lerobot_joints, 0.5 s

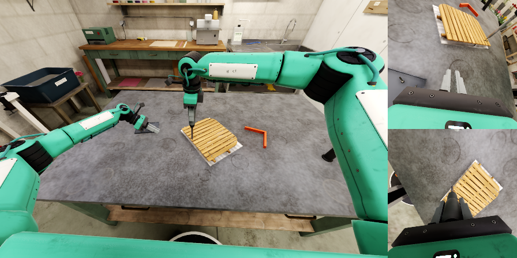R joints 108 11 -100 85 -73 85 -14, 591 37 249, 1 0 -100, 100 -7 1, 34. L joints 67 49 -78 71 -49 67 -62, 673 252 61, -2 -80 -60, -92 -21 32, 9. Torso joints 564. Base. Camera 139 6 600, 72 4 -69, 5 -100 0
{"right_j1.pos": 107.9, "right_j2.pos": 11.4, "right_j3.pos": -99.9, "right_j4.pos": 85.2, "right_j5.pos": -72.7, "right_j6.pos": 85.3, "right_j7.pos": -14.1, "right_grip.pos": 31, "left_j1.pos": 67.2, "left_j2.pos": 48.5, "left_j3.pos": -78.4, "left_j4.pos": 71.4, "left_j5.pos": -48.7, "left_j6.pos": 67.2, "left_j7.pos": -62.3, "left_grip.pos": 8, "t1.pos": 564.4, "forward.pos": 0.0, "left.pos": 0.0, "turn_left.pos": 0.0}

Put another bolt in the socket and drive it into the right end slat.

{"right_j1.pos": 109.3, "right_j2.pos": 27.3, "right_j3.pos": -102.2, "right_j4.pos": 106.0, "right_j5.pos": -74.8, "right_j6.pos": 82.7, "right_j7.pos": -9.9, "right_grip.pos": 22, "left_j1.pos": 83.0, "left_j2.pos": 45.7, "left_j3.pos": -95.6, "left_j4.pos": 69.5, "left_j5.pos": -69.6, "left_j6.pos": 72.2, "left_j7.pos": -23.3, "left_grip.pos": 9, "t1.pos": 565.0, "forward.pos": 0.0, "left.pos": 0.0, "turn_left.pos": 0.0}
